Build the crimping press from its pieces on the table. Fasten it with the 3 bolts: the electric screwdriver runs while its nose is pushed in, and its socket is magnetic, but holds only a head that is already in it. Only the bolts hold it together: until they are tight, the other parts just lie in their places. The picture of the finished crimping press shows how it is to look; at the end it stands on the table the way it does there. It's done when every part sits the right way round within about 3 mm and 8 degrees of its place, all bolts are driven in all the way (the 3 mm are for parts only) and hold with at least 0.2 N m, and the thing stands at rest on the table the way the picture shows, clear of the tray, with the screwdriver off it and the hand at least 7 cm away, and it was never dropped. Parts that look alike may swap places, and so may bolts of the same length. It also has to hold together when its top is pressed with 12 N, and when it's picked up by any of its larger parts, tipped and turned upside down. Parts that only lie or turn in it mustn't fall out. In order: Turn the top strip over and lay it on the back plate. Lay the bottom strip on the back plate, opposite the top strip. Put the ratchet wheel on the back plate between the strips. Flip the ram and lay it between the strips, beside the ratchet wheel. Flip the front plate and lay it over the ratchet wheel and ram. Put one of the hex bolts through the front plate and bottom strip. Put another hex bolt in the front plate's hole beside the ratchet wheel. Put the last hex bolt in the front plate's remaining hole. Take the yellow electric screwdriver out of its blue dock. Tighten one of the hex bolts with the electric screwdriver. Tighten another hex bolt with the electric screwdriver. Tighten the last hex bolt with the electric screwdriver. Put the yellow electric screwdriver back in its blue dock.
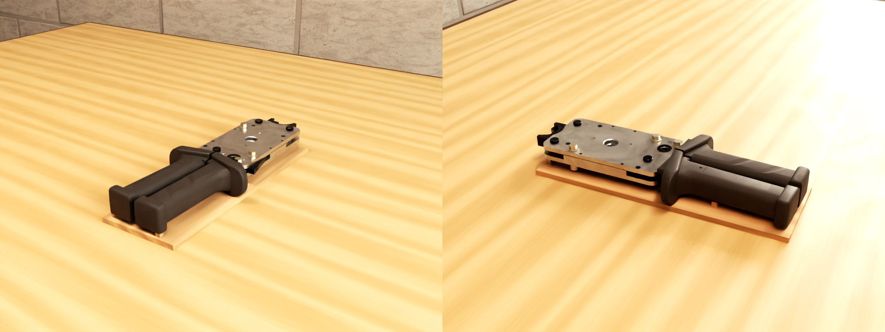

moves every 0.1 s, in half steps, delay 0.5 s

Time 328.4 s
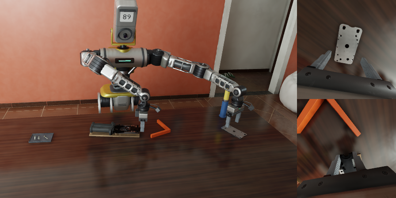C526 R501703560498600500503500400038e441609561 L637698576500600499423499436092e591634631

hold
hold
hold
hold
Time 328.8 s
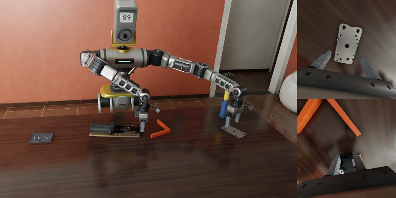C526 R501703560497600500502500400038e441610561 L637698576500600499423499437092e591634631

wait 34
R498506499
R496504499
R494504498
R493502500
R491502498
R491502498
hold
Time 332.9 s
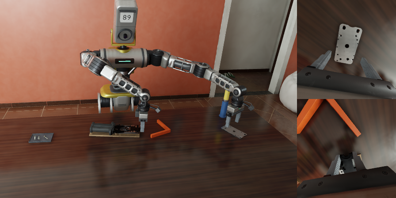C526 R501703560498600500502500400038e441610561 L637698576500600499423499437092e591633631

R493502500
R494502501500500500500
R494502501501500498500
hold
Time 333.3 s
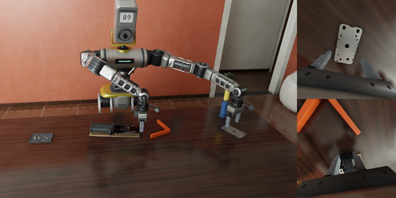C526 R500703560498600500503500400038e440610561 L637698576500600499423499437092e591633631

R494502501500500497500
R496502499500500497500
hold
R496502499501500498500
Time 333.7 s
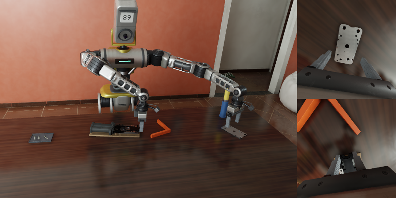C526 R500703560499600499503500400038e440610561 L637698576500600499423499436092e591633631

hold
hold
hold
hold
